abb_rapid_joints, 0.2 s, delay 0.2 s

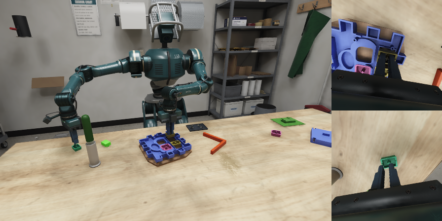R joints 72 73 -86 70 -90 76 52, 448 -551 53, 0 0 -100, -82 -58 0, 13. L joints 68 -8 -73 57 61 -93 73, 498 -85 55, 0 0 -100, -22 98 0, 9. Torso joints 350. Base. Camera 1241 -264 466, -92 20 -35, 22 98 -2
T_ROB_R: MoveAbsJ [72.4,72.6,-85.7,70.2,-90.5,76.3,52.1], vmax, fine, tool0;
T_ROB_R: g_MoveTo 12.5;
T_ROB_L: MoveAbsJ [67.9,-7.7,-73.4,56.9,61.2,-93.2,73.1], vmax, fine, tool0;
T_ROB_L: g_MoveTo 8.7;
Set_torso [349.5];
Set_base [0.0,0.0,0.0];

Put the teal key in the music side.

T_ROB_L: MoveAbsJ [67.3,-7.8,-73.6,56.5,60.8,-92.5,72.9], vmax, fine, tool0;
T_ROB_L: g_MoveTo 0.3;
